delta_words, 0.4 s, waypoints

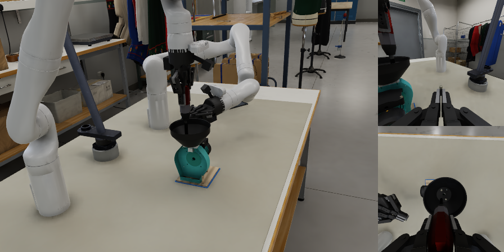R -33 307 952, 0 100 0, -39 0 -92, 30. L -31 447 1119, -82 12 -56, -56 0 83, 2. Camera 605, -2 39 92, 100 6 0

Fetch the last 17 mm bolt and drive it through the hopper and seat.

R down 4 near 1 cw 1 close 30 L left 15 down 1 near 10 tipaway 0 close 2
